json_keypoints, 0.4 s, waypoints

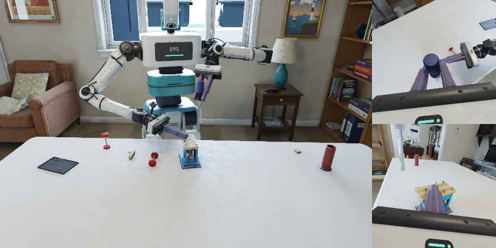R 489 -27 118, 63 75 -20, 76 -65 0, 0. L 448 52 282, 52 -47 -71, -68 -74 -2, 30. Base. Camera 1511 -280 642, -89 22 -40, 24 97 0
{"right": {"points": [413.0, -116.7, 141.8, 481.5, -20.8, 117.5, 496.8, -33.7, 117.6]}, "left": {"points": [384.7, 107.9, 367.1, 430.6, 33.6, 281.2, 464.6, 70.5, 282.0]}, "base": [0.0, 0.0, 0.000]}

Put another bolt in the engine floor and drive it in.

{"right": {"points": [412.4, -116.8, 140.2, 479.9, -20.1, 115.3, 497.0, -34.7, 115.4]}, "left": {"points": [389.0, 100.7, 366.1, 445.1, 37.4, 280.4, 458.7, 52.1, 280.7]}, "base": [0.1, -0.1, 0.000]}
